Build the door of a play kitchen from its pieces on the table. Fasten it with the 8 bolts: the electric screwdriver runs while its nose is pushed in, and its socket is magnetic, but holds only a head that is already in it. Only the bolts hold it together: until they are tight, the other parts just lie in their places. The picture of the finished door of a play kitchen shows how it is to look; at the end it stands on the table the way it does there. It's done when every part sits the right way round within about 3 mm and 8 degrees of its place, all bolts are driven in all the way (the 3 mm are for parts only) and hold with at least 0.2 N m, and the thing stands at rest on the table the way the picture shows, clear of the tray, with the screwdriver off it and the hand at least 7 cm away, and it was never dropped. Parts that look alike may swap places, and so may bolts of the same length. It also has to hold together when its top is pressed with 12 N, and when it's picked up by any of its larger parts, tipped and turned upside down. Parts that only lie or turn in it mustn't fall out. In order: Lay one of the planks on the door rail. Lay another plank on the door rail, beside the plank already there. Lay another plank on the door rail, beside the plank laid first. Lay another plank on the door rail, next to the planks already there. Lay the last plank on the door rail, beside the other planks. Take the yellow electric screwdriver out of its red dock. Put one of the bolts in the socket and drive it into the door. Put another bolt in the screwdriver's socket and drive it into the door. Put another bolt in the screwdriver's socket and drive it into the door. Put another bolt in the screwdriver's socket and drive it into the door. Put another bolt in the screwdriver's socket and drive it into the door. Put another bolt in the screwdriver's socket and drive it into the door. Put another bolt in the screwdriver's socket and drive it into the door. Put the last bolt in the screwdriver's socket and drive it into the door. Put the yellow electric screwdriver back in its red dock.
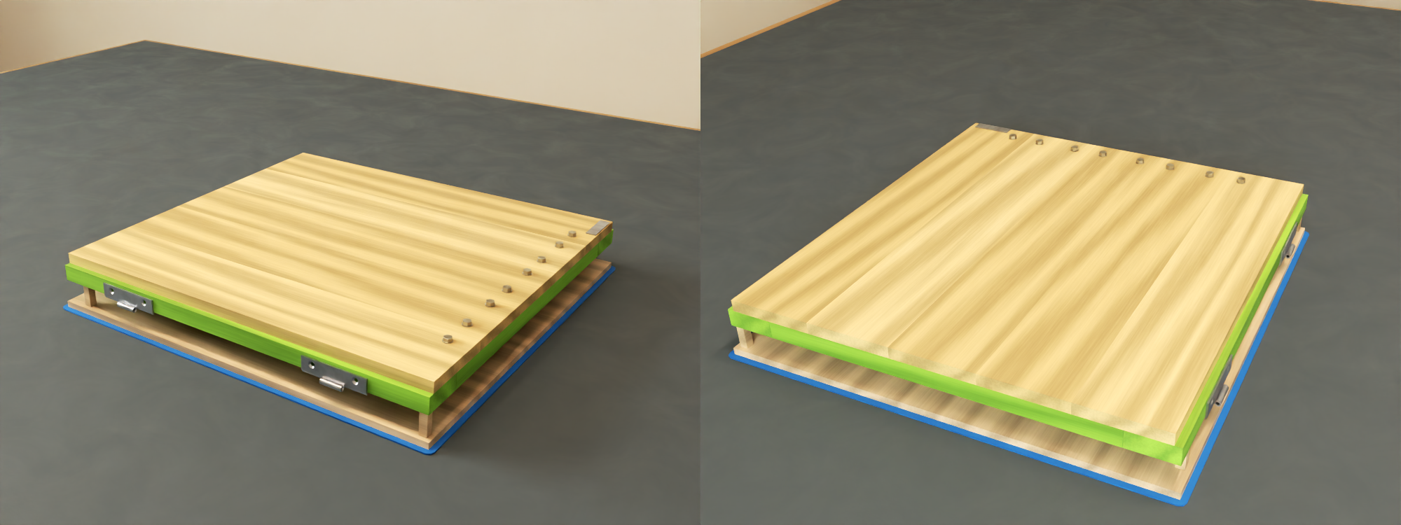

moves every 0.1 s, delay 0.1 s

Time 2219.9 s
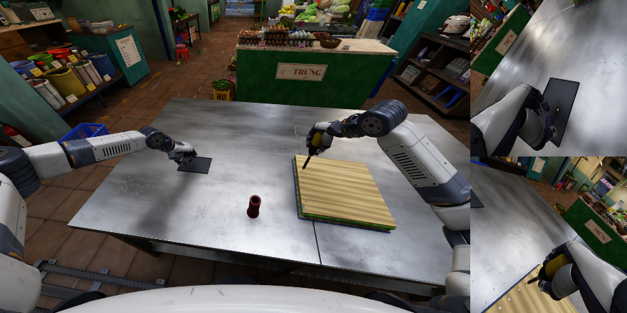C548 R571604352493600499474499597027t516524624i523565625m506567625r490543556l478542551e625589267 L443644367493600494428491431003t518466606i518440608m506456574r490460566l479461560e382565293 E500548

R500502498
R500502500
R500502500
R499503500
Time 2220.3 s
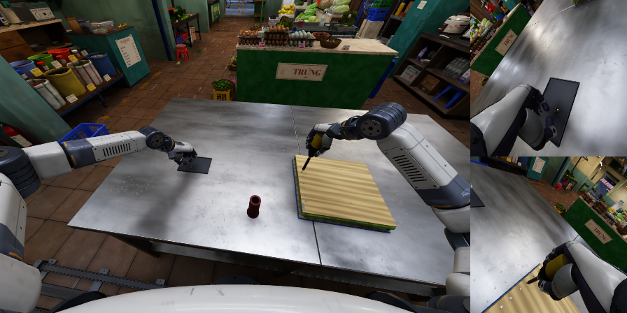C548 R571605352493600499474499597027t516524624i523565625m506567625r490543556l478542551e625589267 L443644367493600494428491431003t518466606i518440608m506456574r490460566l479461560e382565293 E500548

R500503499
R500503499t501529490
R500499500
Rm500486494
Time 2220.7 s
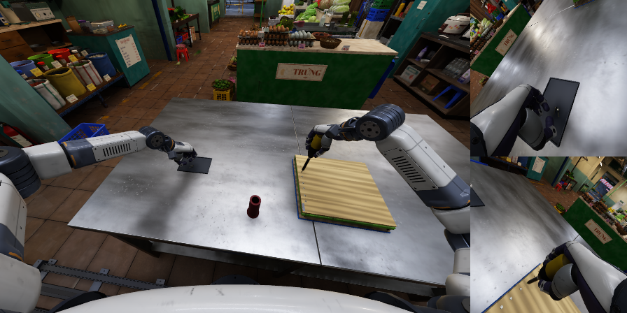C548 R571606352493600500474498597027t515524624i523565625m506567625r490543556l478542551e626589266 L443644367493600494428491431003t518466606i518440608m506456574r490460566l479461560e382565293 E500548

hold
hold
hold
hold
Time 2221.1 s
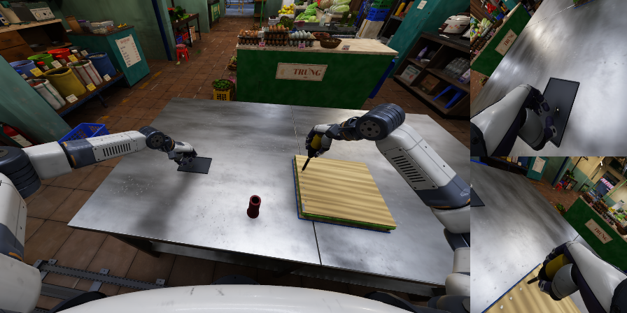C548 R571606352493600499474499597027t515524624i523565625m506567625r490543556l478542551e625589266 L443644367493600494428491431003t518466606i518440608m506456574r490460566l479461560e382565293 E500548

hold
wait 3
R500499502
R500499504
R501500499
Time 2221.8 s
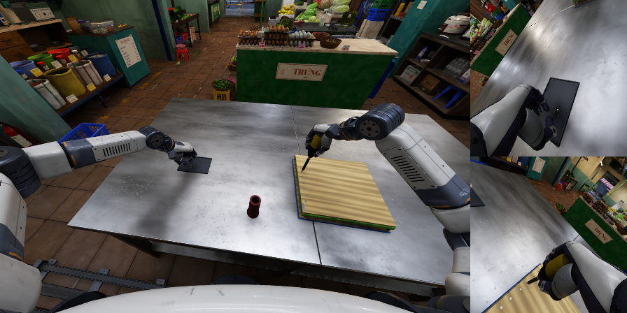C548 R571606352493600499474499597027t515524624i523565625m506567625r490543556l478542551e625589267 L443644367493600494428491431003t518466606i518440608m506456574r490460566l479461560e382565293 E500548

R502500494i499489497
R500500497
R498500504
R499500502
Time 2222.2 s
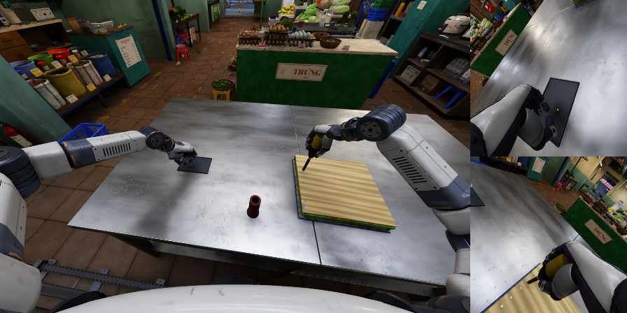C548 R571606352493600499474499597027t515524624i524565625m506567625r490543556l478542551e625589267 L443644367493600494429491431003t518466606i518440608m506456574r490460566l479461560e382565293 E500548

R500500496t502529490
R500500498
R498500504
R499500501
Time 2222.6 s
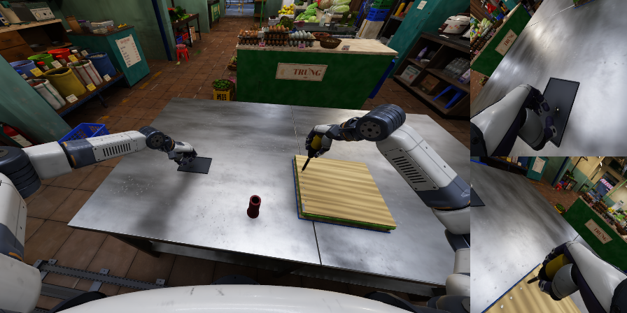C548 R571606352493600499474499597027t515524624i524565625m506567625r490543556l478542551e625590267 L443644367493600494429491431003t518466606i518440608m506456574r490460566l479461560e382565294 E500548

R501500495
R500500498
R498499504t503529490
R499500502
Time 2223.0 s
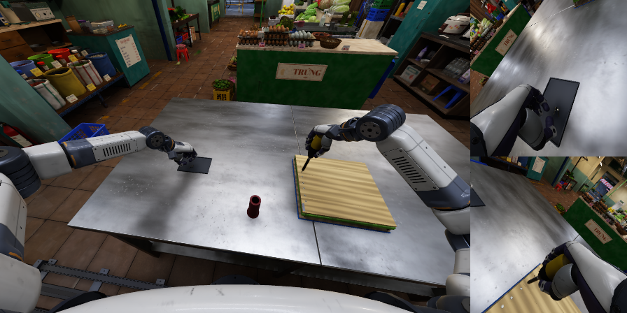C548 R570606352493600499474499597027t515524624i524565625m506567625r490543556l478542551e625590267 L443644367493600494429491431003t518466606i518440608m506456574r490460566l479461560e382565293 E500548

R501499496
R500499498
R498499504
R499500501
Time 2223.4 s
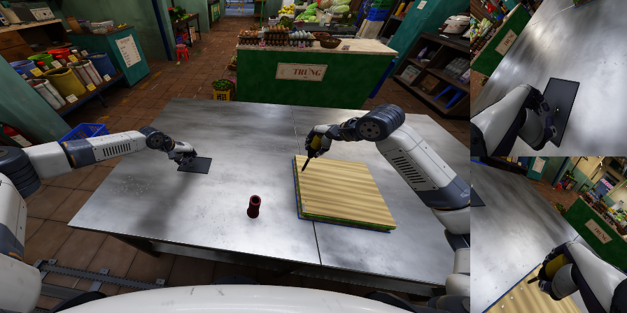C548 R570606352493600499474499597027t515524624i524565625m506567625r490543556l478542551e626589266 L443644367493600494428491431003t518466606i518440608m506456574r490460566l479461560e382565293 E500548

R500500495
R500499498
R498498504
R499499502
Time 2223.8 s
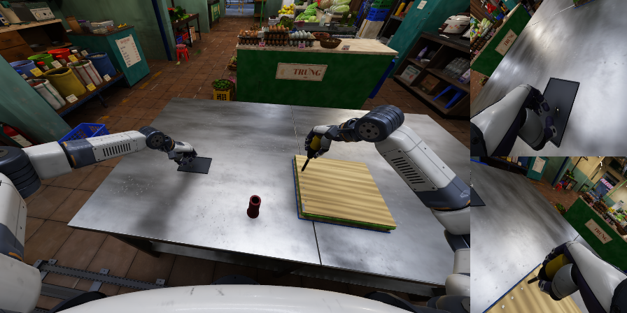C548 R570606352493600499474499597027t515524624i524565625m506567625r490543556l478542551e625590267 L443644367493600494429491431003t518466606i518440608m506456574r490460566l479461560e382565293 E500548

R501500495
R502500496
R501500501
hold
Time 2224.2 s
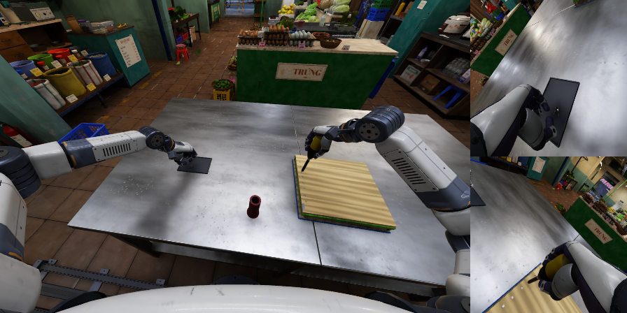C548 R571607351493600500474499597027t515524624i524565625m506567625r490543556l478542551e625590266 L443644367493600494428491431003t518466606i518440608m506456574r490460566l479461560e382565293 E500548

R500500502
hold
R500500500
hold
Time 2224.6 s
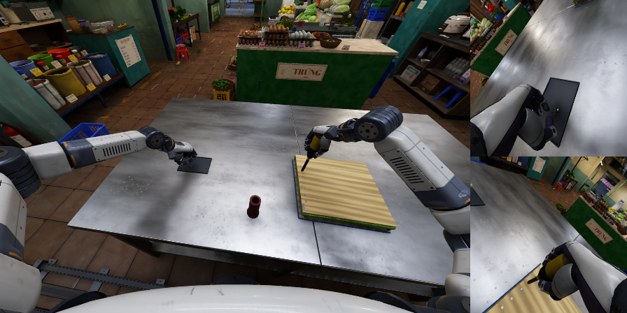C548 R571607352493600499474499597027t515524624i524565625m506567625r490543556l478542551e625590266 L443644367493600494428491431003t518466606i518440608m506456574r490460566l479461560e382565293 E500548

R500500499
hold
R500499500
Rt503529490
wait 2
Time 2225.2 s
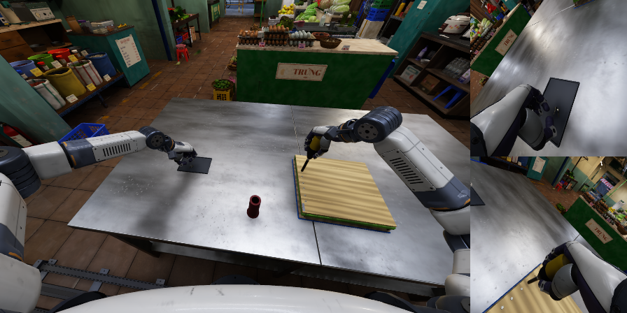C548 R571608352493600499474499597027t515524624i524565625m506567625r490543556l478542551e625590266 L443644367493600494428491431003t518466606i518440608m506456574r490460566l479461560e382565293 E500548

hold
hold
hold
hold
Ri498488496
hold
hold
hold
hold
hold
hold
hold
hold
hold
hold
hold
hold
hold
hold
hold
hold
hold
hold
hold
hold
Rt503529490
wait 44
R500500499
R500502499
R500504500t504530490
R500506500
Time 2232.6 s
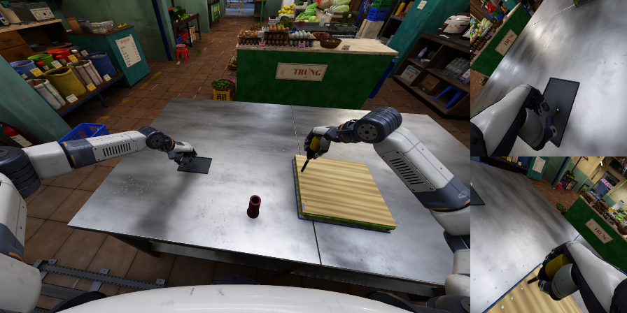C548 R571608352493600500474499597027t516524624i524565625m506567625r490543556l478542551e625590266 L443644367493600494428491431003t518466606i518440608m506456574r490460566l479461560e382564293 E500548

R500507500t503529490m499487495
R500506500
R500506500t502530490m500487495
Rt502529490
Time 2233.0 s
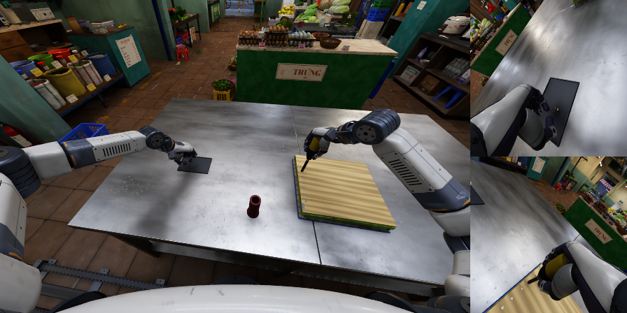C548 R571609352493600500474498597027t517524624i524565625m505566625r490543556l478542551e626590266 L443644367493600494428491431003t518466606i518440608m506456574r490460566l479461560e382565294 E500548

hold
R500506500
hold
hold
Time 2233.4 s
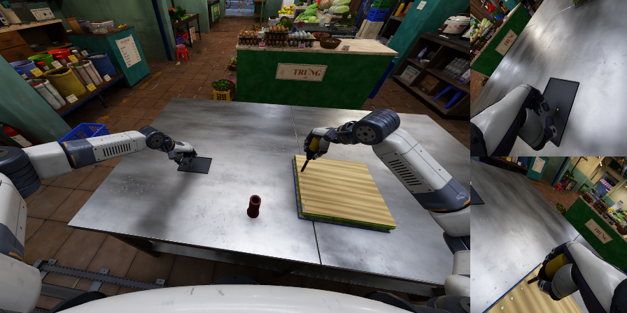C548 R571609352493600500474498597027t517524624i524565625m506566625r490543556l478542551e626590266 L443644367493600494428491431003t518466606i518440608m506456574r490460566l479461560e382565294 E500548

R500506499
hold
R500506500
Rt501529490
